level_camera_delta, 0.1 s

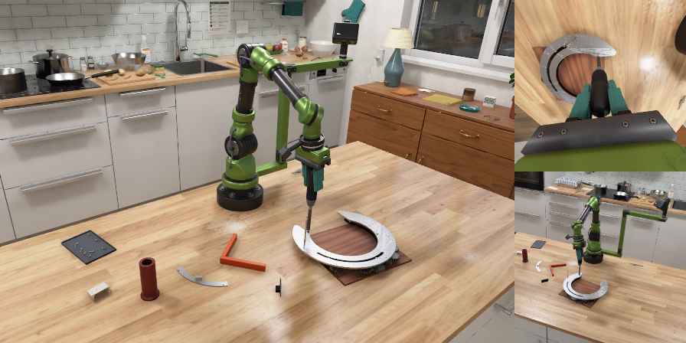R 180 544 1100, 12 99 10, -61 0 79, 30. Camera 747, 1 42 91, 100 -3 0

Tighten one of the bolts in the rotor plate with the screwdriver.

R500498499500500500470
